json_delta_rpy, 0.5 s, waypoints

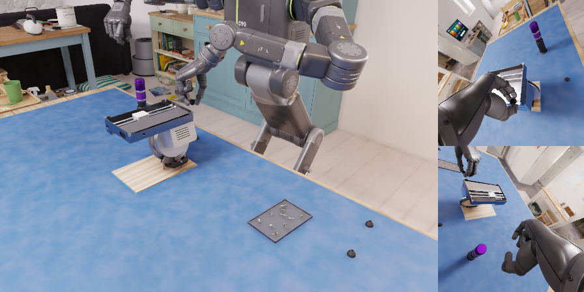R 400 -302 324, 0 1 -100, 82 58 0, 19, tips 17 23 107, 17 70 108, 6 44 74, -10 40 66, -21 39 60. L 423 81 229, 0 1 -100, -50 87 1, 11, tips 15 -32 124, 24 -59 125, 6 -57 126, -10 -43 57, -22 -41 52. Base. Camera 1058 834 621, -62 -62 -49, -71 70 0

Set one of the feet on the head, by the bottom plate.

{"right": {"position": {"x": 0.1, "y": 0.1, "z": 0.0}, "rotation": {"roll": 0.4, "pitch": 0.6, "yaw": -0.5}, "grip": 0.20, "thumb": {"thumb_x": -0.1, "thumb_y": -0.2, "thumb_z": 0.0}, "index": {"index_x": -0.3, "index_y": 0.0, "index_z": -0.1}, "middle": {"middle_x": 0.0, "middle_y": 0.1, "middle_z": -0.2}, "ring": {"ring_x": 0.0, "ring_y": 0.2, "ring_z": 0.0}, "little": {"little_x": 0.1, "little_y": 0.3, "little_z": -0.7}}, "left": {"position": {"x": 1.7, "y": -0.3, "z": -13.6}, "rotation": {"roll": 0.9, "pitch": 0.9, "yaw": 0.0}, "grip": 0.00, "thumb": {"thumb_x": 0.0, "thumb_y": -8.8, "thumb_z": -2.6}, "index": {"index_x": -0.2, "index_y": 2.3, "index_z": -0.7}, "middle": {"middle_x": 0.0, "middle_y": 5.5, "middle_z": -2.8}, "ring": {"ring_x": -0.1, "ring_y": 0.3, "ring_z": 0.2}, "little": {"little_x": 0.4, "little_y": 0.0, "little_z": 0.0}}, "base": {"forward": 0.0, "left": -0.2, "turn_left": 0.0}}
